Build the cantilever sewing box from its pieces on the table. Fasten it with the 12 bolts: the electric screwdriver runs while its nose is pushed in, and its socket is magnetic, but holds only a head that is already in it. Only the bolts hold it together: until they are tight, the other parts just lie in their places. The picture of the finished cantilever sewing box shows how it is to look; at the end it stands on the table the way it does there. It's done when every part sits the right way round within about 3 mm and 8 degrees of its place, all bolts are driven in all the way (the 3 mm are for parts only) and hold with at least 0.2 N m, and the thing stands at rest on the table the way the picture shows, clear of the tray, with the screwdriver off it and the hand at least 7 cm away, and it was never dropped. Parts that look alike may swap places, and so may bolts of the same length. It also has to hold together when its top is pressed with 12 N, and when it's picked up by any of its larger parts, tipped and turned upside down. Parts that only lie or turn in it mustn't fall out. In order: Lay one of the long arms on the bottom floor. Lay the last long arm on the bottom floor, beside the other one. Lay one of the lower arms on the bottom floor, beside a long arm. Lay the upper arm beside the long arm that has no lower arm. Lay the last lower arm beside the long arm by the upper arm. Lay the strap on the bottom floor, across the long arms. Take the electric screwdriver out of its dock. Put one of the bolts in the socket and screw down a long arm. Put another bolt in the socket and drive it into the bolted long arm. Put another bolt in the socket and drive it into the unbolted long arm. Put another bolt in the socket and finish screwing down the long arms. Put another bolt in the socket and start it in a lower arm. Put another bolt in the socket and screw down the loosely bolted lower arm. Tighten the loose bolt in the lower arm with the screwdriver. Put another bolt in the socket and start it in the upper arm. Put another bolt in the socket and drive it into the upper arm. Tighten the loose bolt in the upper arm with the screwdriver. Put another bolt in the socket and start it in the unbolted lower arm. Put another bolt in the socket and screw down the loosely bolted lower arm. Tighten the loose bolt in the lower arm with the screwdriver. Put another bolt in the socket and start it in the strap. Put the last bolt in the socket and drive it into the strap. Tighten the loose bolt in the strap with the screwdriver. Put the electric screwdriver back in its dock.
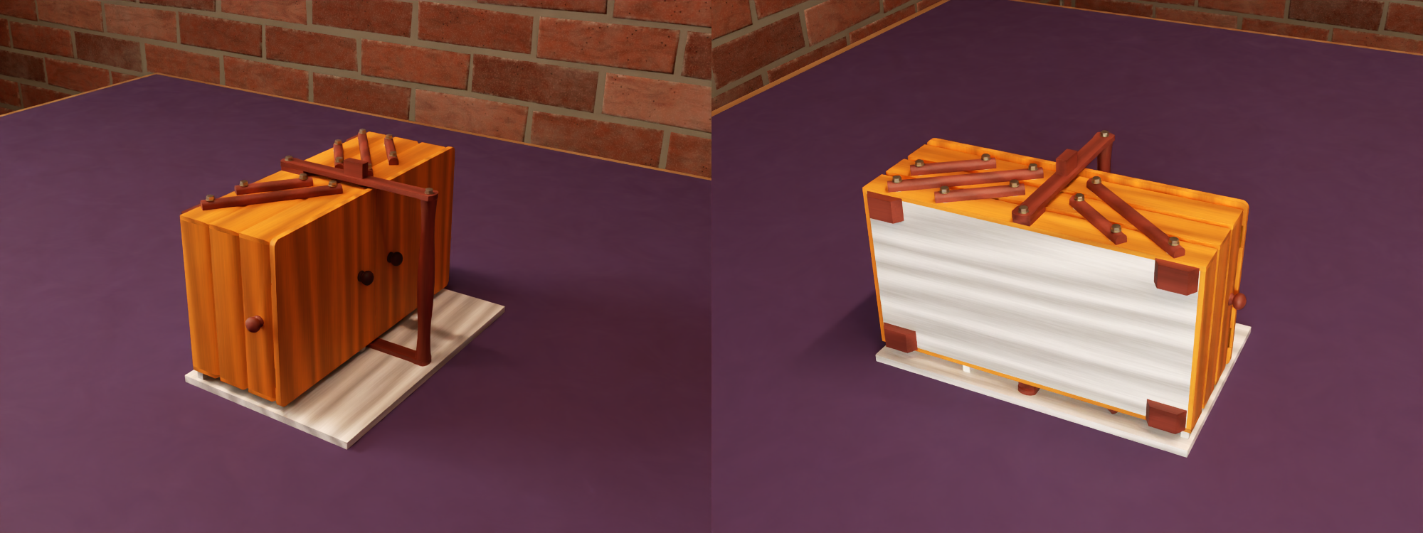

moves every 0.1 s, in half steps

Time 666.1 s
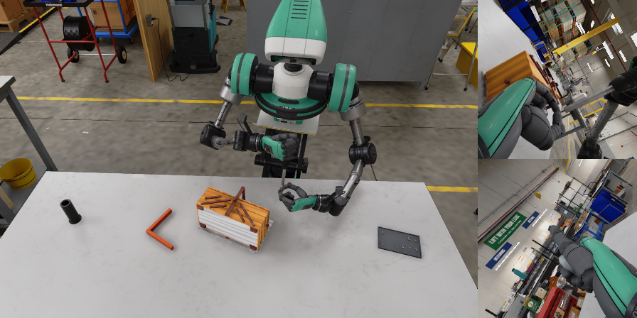C543 R552662450595478520519490402000t567595579i521534574m505530564r489529562l473539571e471724527 L538718448428477566568498573000t517460606i519447607m507455563r490457556l478458551e634732505

Rr500502499 Lt500503500i500497500
Ri501500490m500503494r500501493l500499495 Lt500505500i499495500m500500502r500501501l500501501
Lt500505500i499494500m500501506r500501502
Lm500502507r500500505l501502505
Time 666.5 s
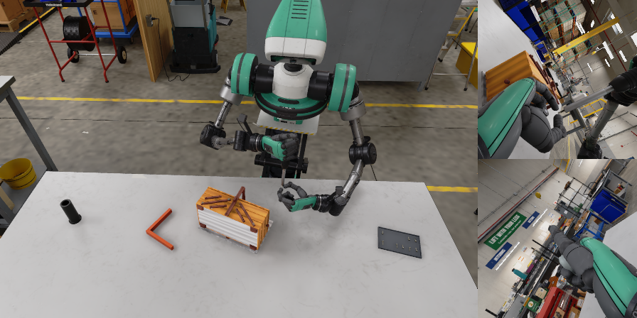C543 R552662450595478520519490402000t567595579i522533572m505530562r489529559l473537569e471724527 L537718448428477566568498573002t517466606i518441607m507456567r490458557l478459552e634732505

Lm499501507r500501504l501501504
Rm500503496 Lm499500505r500501507l501502504
R500494500 L505500497m500500502l501501503
R500482500 L514504489m500499502r500501504e507492493
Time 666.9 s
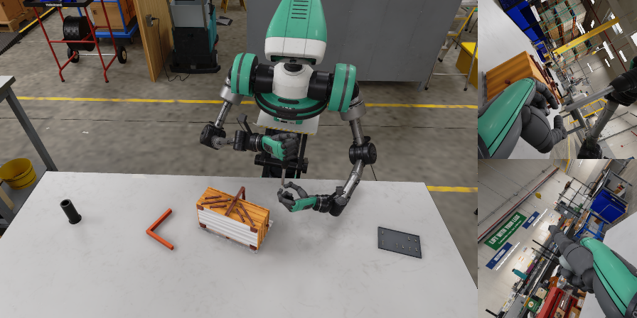C543 R552661450595478520519490402000t567595579i522533571m505530561r489529559l473537569e471724527 L538719447428477566568498573004t518467606i518439607m506457573r490460565l479462558e634732505

R491476496 L516510476498496492500r500500502l500500502
R472480489 L508518467492492479500
R448492480 L495522461488486465500
R425500473 L481526458484480456500
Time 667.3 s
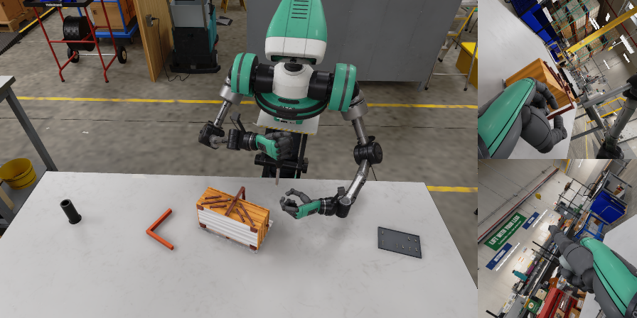C543 R545658447595478520519490402000t567595579i522533571m505530561r489529559l473537569e470722526 L539723440421494561562491578004t518467606i518439607m506456574r490460566l479461559e637728501

R412506467 L473526460483478449500
R407508463e485488498 L470528460482478448500
R410506464 L475524464483480454500
R412504465 L482520471486484466500
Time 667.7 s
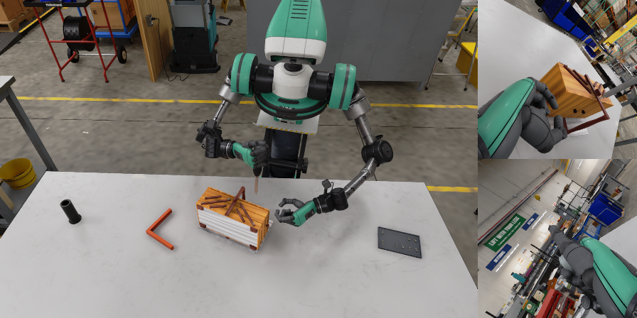C543 R526660440595478520519490402000t567595579i522533571m505530561r489529559l473537569e467720525 L533730431417528548545483587004t518467606i518439607m506456574r490460566l479461559e641720492

R423506470l500501496 L488512484491490477500
R440510478r500502495
R464516487 L499500498498498497500
R485518495
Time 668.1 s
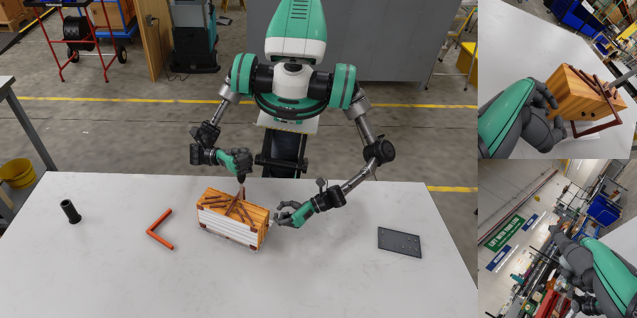C543 R514663435595478520519490402000t567595579i522533571m505530561r489529558l473537569e466717524 L532732429418536545541483589004t518467606i518439607m506456574r490460566l479461559e642717490

R498516501 L501498502
R501508502
hold
hold
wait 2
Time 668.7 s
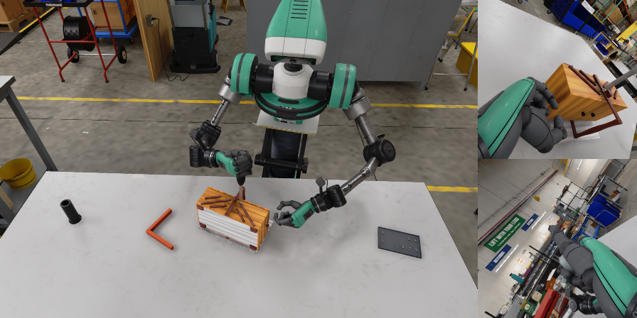C543 R514665435595478520519490402000t567595579i522533571m505530561r489529558l473537569e466718524 L532732430418536545541483589004t518467606i518439607m506456574r490460566l479461559e642717490

hold
hold
hold
hold
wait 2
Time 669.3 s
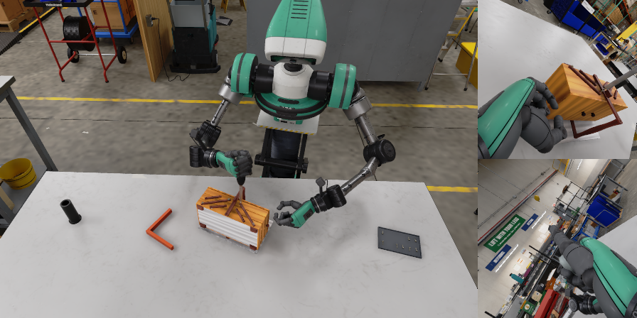C543 R514665435595478520519490402000t567595579i522533571m505530561r489529558l473537569e466718524 L532732430418536545541483589004t518467606i518439607m506456574r490460566l479461559e642717490

hold
hold
hold
hold
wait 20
